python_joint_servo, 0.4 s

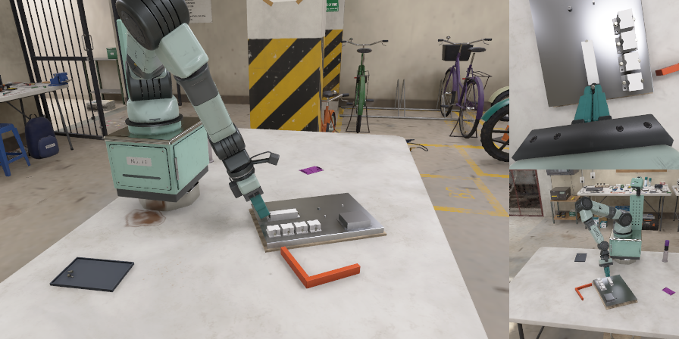R joints 58 60 34 138 21 -23 92, 342 -114 809, 34 18 -92, 45 -89 -1, 6. Camera 550 -932 1271, -25 89 -37, 97 26 -2
arm.servo_j([1.018, 1.042, 0.602, 2.411, 0.363, -0.406, 1.608])
arm.gripper.move(0.006)

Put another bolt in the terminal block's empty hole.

arm.servo_j([1.020, 1.056, 0.595, 2.400, 0.357, -0.406, 1.603])
arm.gripper.move(0.005)
